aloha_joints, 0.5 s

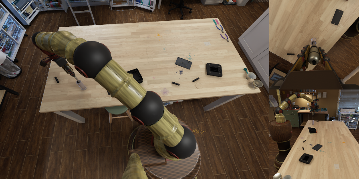R joints -50 51 1 63 0 65 101, 534 591 256, 0 -1 -100, -78 -62 1, 32. Torso joints 260. Base. Camera 38 195 968, 41 -4 -91, -9 -100 1
[-0.865, 0.890, 0.016, 1.102, 0.000, 1.128, 1.768, 0.24, 0.260, 0.000, 0.000, 0.000]

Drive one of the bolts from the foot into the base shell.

[-0.767, 0.669, 0.092, 1.358, -0.004, 1.020, 1.711, 0.00, 0.260, 0.000, 0.000, 0.000]
